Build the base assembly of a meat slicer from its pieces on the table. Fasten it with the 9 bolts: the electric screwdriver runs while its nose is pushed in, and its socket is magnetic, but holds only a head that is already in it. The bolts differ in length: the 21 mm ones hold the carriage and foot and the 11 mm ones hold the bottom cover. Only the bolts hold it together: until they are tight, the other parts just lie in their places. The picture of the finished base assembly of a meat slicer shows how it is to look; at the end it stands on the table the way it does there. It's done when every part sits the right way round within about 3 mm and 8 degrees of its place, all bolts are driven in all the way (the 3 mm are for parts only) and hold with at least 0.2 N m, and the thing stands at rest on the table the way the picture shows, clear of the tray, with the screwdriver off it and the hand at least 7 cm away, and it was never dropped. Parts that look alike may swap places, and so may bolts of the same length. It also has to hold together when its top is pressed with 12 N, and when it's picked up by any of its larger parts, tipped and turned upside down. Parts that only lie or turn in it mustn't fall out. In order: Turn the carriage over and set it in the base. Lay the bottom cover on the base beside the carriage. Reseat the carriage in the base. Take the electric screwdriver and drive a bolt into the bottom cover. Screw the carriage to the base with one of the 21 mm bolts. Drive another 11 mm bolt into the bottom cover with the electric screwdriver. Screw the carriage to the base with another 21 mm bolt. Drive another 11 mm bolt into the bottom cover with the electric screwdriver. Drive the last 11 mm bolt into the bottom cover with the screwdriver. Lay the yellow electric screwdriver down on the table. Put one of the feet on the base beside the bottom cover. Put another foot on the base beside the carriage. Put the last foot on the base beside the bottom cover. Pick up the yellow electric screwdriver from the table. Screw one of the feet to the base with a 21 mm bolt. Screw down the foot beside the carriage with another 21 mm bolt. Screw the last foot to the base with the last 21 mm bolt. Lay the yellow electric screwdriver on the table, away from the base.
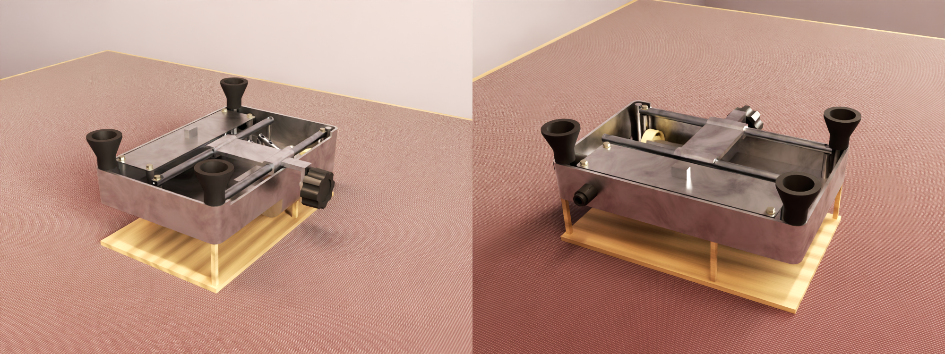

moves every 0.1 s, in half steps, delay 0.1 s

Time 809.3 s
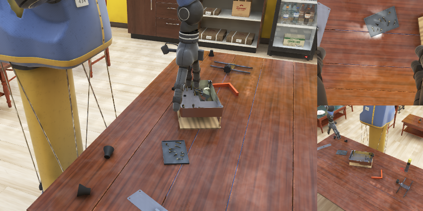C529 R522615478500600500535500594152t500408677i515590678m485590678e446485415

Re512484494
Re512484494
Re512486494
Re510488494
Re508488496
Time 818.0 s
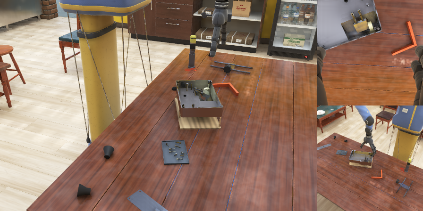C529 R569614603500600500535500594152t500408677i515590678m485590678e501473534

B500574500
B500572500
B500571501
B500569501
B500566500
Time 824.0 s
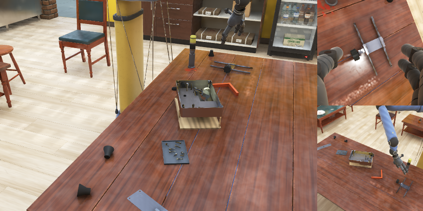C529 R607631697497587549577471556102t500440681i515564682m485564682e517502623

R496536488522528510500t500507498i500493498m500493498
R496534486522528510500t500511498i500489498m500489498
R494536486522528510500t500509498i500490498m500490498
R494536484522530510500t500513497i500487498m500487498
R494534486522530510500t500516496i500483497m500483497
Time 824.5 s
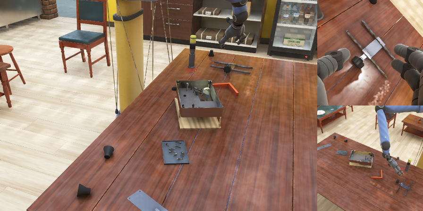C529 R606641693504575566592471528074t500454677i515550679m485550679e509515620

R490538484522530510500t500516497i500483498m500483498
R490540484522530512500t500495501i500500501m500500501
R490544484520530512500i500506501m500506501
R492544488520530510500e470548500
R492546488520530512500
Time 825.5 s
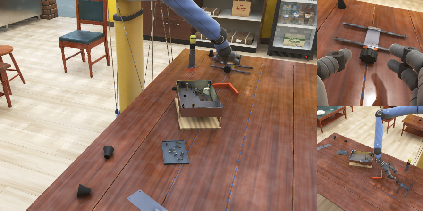C529 R603665684530551580595494469065t500456677i515543678m485543678e491540620

R498528496508516504500
R500518496506512502500
R498508500
R498500502
hold
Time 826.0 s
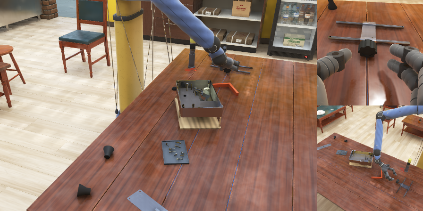C529 R603671683537548580591499459065t500456677i515543678m485543678e487547621

hold
hold
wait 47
R500502510t500502500i500499500m500499500e512504500
R504514524t500505499i500496500m500496500
R508524534t500509499i500494500m500494500
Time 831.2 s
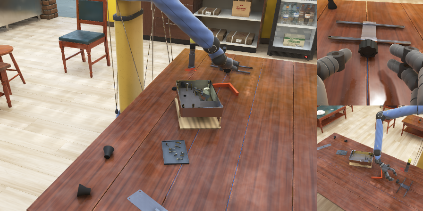C529 R603672684537548580591499458064t500456677i515543678m485543678e487547621

R510526536t500512498i500491499m500491499
R510526534t500498500i500500501m500500501
R510520534t500494501i500503500m500503500
R510516532
R506514528i500502500m500502500
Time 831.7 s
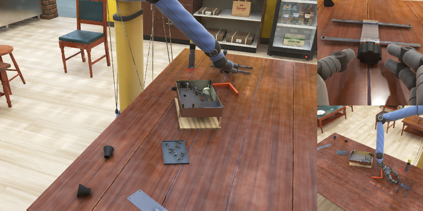C529 R606679693537548580591499459057t500460676i515540678m485540678e492553624

R504508520
R502500512
R500498504500500502500
hold
hold
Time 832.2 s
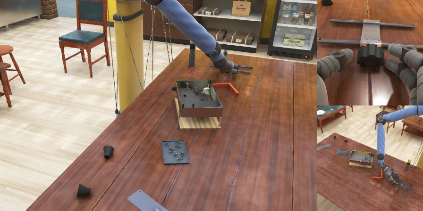C529 R607681696536548580591500459060t500458677i515541678m485541678e494556625

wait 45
Rt500502500i500498500m500498500
Rt500505500i500495500m500495500
Ri500495500m500495500
Rt500505500i500495500m500495500
Rt500505500i500495500m500495500
Rt500505500i500495500m500495500
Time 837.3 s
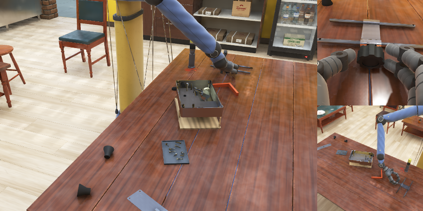C529 R607681696536548580591500459050t500463677i515536678m485536678e494556625

Rt500505500i500495500m500495500
Rt500505500i500495500m500495500
Rt500499500i500495500m500495500
Rt500499500i500499500m500495500
Rt500507498i500495499m500496499
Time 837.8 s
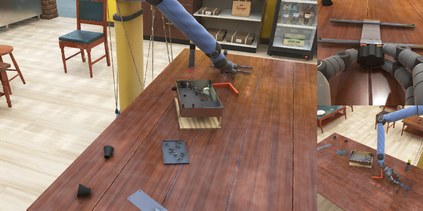C529 R607681696536548580591500458041t500466677i515530679m485530678e494556625

Rt500517495i500490497m500491497
Rt500524492i500484495m500485495
Rt500523492i500484495m500484495
Ri500483495
R500496502
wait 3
Rm500484495
R502488504494500502500
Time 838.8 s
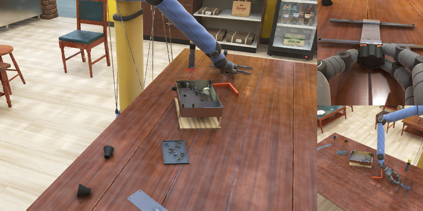C529 R607681696536548580591500458037t500469676i515529678m485529678e494556625

R506474508484498506500e516466492
R510460512476492508500t500522493
R516454512472488510500
R522454512472484510500
R528456512472480512500
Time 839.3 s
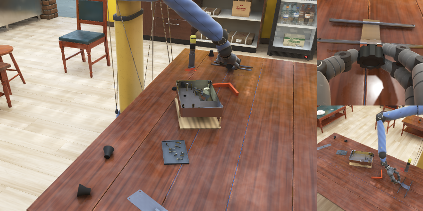C529 R610674697529563572593499464037t500469676i515530678m485529678e498546623

R532456512470478510500
R530458516470476508500e586448513
R526460520470478508500
R524460522470478506500
R522460526470476506500
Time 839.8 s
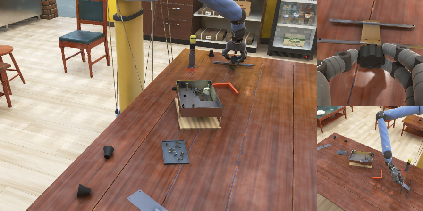C529 R617665700511582556598499482037t500469676i515530678m485529678e516533624

R522462528470476504500
R522466532470478504500e588456533
R520470534470478502500
R518472536470478500500
R512474538470478500500
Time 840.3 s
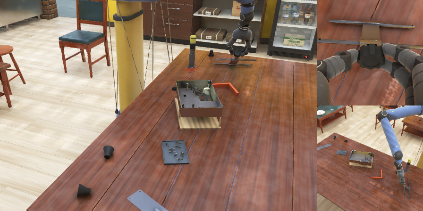C529 R623657707500594534600499503037t500469676i515530678m485529678e537522631

R508474540470478498500
R508474542470478496500e578464549
R504478542470478496500
R500482544470478494500
R496484544472478492500
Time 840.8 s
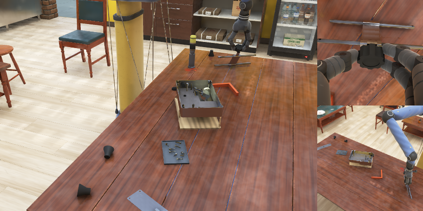C529 R625652716499600507597499523037t500469676i515530678m485529678e557512643

R494488546472478492500
R492490546472480492500e571482565
R490492546472480490500
R488494544472484488500
R484494540474488490500
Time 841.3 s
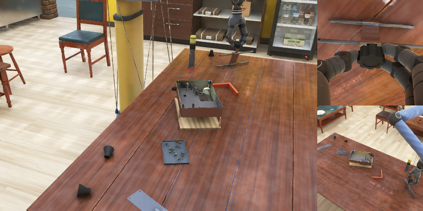C529 R624650727509598482591500542037t500469676i515530678m485529678e574507659

R486496534478494490500
R488498528482496492500
R490498518488498494500
hold
hold
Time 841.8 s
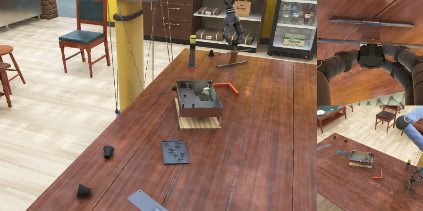C529 R621650733517593468589500546037t500469676i515530678m485529678e587507675

hold
hold
hold
hold
Rt500519494i500485495m500486495
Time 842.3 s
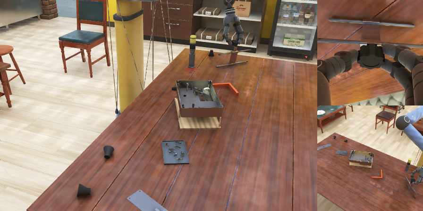C529 R621650733517593468589500546037t500469676i515530678m485529678e588507675

Rt500515496i500488496m500489497
Rt500511497i500490497m500491497
Rt500509498i500492498m500493498
R500496504500500500500t500508498i500493498m500494498
R500496504504500502500t500507499i500494499m500495499
R498496502510500504500t500506499
R498496500516500508500i500495499m500496499e468500456
R496498500520500510500t500505499
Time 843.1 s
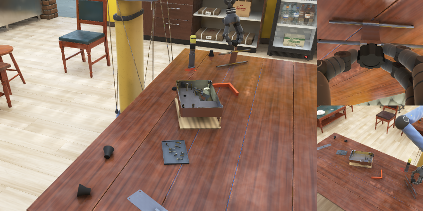C529 R621650733515594471589500546039t500468677i515530678m485529678e586507673

R498498500526500514500
R500496500530500516500
R500498500534500516500i500496499
R500498500534500516500m500497500e443518440
R500498498534500518500t500505499
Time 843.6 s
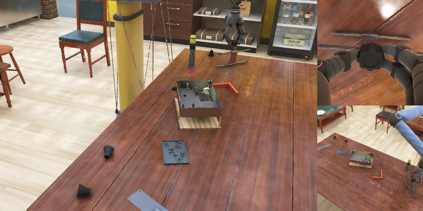C529 R621650733503600494589500546039t500468677i515530678m485529678e573509657

R502500500534500516500
R500502500534500516500m500496499
R500500500532500516500
R500500502534500518500
R498500500534500518500e478530484
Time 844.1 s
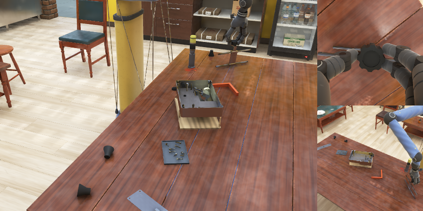C529 R621650734488596524589500546039t500468677i515530678m485530678e562514648

R500500500532502516500m500497499
R498502500532502516500
R498502500532500518500
R500502500532500518500
R500502502532500516500
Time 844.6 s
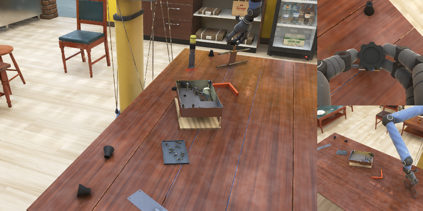C529 R620650734474582551589500546040t500468677i515530678m485530678e558522645

R498502502532500516500
R500500500528502514500
R500500502524502514500
R500500502520500512500
R498500504518498508500
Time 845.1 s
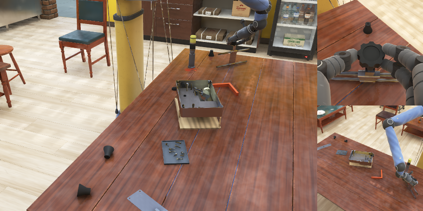C529 R621650734465561571589499545040t500468677i515530679m485530677e559531648

R498498502512500506500m500497500
R498498502508500504500
hold
R498498504
R498498504i500494498
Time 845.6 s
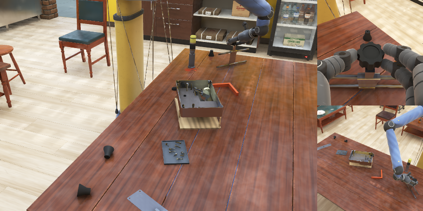C529 R621650734462552576589499546041t500467677i515532679m485530678e562534650

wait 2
Rm500498500
Rt500507498i500493498m500497500
Rt500513497i500489497m500492499
Rt500520494i500483495m500487497
Rt500524492i500480494m500484496
R498498504
R492498514492500496500
R484500530482500492500
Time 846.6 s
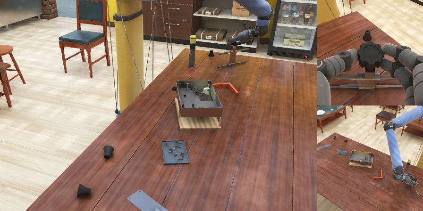C529 R621650734462553576589499546039t500468677i515531678m485529678e562535650

R478502542474500486500
R476504548468500484500
R478506548466500482500
R478512546466500482500
R478516544468500482500
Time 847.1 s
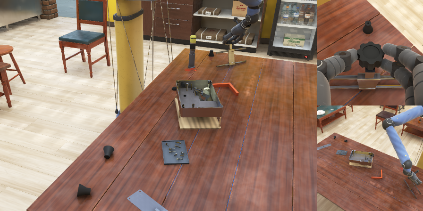C529 R615653745471576558589499546039t500468677i515531678m485529678e557531646

R478520544468500482500e520490514
R478522542468500482500
R478524540468500484500
R478528540466500484500
R482532540466500482500m500485496
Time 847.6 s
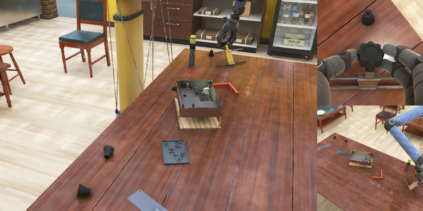C529 R610659755484594531589500546039t500468677i515531678m485529678e563529650

R482534536466500482500e563506563
R484538532466500484500
R484540528466500484500
R484540524466500482500
R488536520468500484500
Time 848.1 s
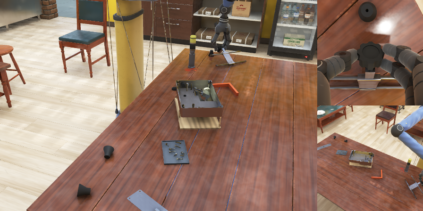C529 R606670763500600500589500546039t500468677i515531678m485528678e580532668

R490532518472500486500e557522592
R492526516478500490500
R494520510484500494500
R496510506490500496500
hold
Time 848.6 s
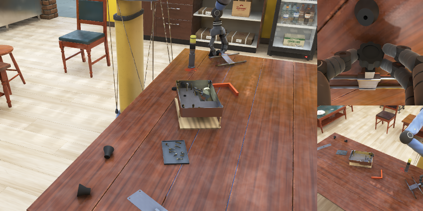C529 R604678766511597480589500546039t500468677i515531678m485528678e593538689

hold
hold
hold
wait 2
R498500504498500500500
R498504506494500498500
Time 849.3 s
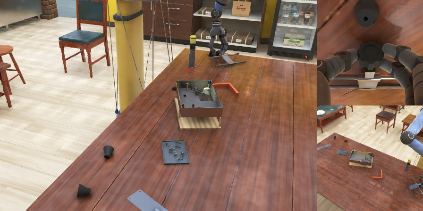C529 R604679766511597479589500546039t500468677i515531678m485528678e594538692

R498508506492500498500
R498508506494500498500
R496508506494500498500m500486497
R494508504494500498500
R498494502500500500500
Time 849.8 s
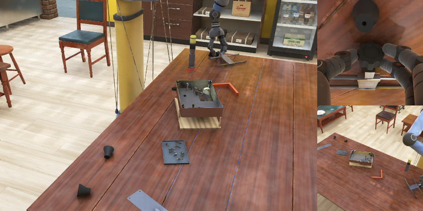C529 R604681766514596474589499546039t500468677i515531678m485528678e597540698

R498494502
R498496502500500502500m500486496
hold
hold
hold
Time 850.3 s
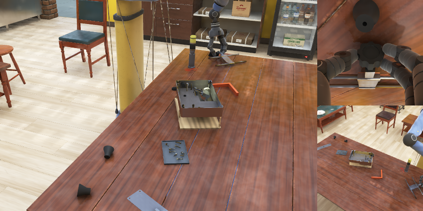C529 R604680766514595474589499546039t500468677i515531678m485528678e597540698

hold
Rt500522493i500481494
R498500502496500500500t500511497i500491498m500493499
Rt500499500i500500501m500500501
R498498504t500498500i500502500m500502500
Rt500498500i500503500m500503500
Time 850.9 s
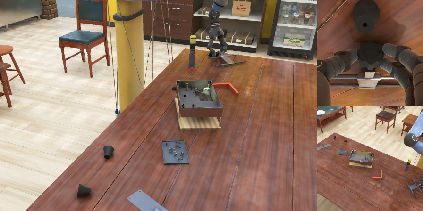C529 R604681766515595473589499546040t500467677i515532679m485529678e597541699

Rt500497499i500504499m500504499
Rt500492500i500508500m500510500
Rt500492500i500507500m500511500
Rt500495500m500508500
Rm500503500
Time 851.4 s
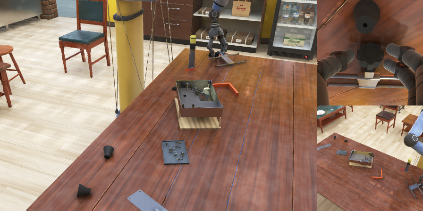C529 R604681767514595472589500546056t500459677i515539679m485538678e597541700

hold
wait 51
R498492502
R494472504e504476498
R494448506e518436510
R498428504502502502500e520414506
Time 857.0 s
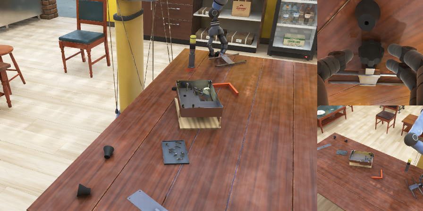C529 R603677767514595473589500546060t500458677i515541679m485541678e598539700

R502418498502502506500t500499500m500501500
R506410488504502508500e490426458
R512404480506502510500t500498500i500502500
R512404480506502512500m500501500
R514404480508502512500t500497500i500503500m500503500e467426436
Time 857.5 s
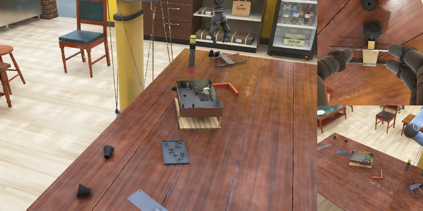C529 R605654764509597476589503545062t500457677i515541678m485542678e599517694

R516406474514502516500
R520418468518502518500t500496500i500504500m500504500
R522448458524502520500
R528474454528502518500t500497500i500504500m500503500
R528516452530502516500
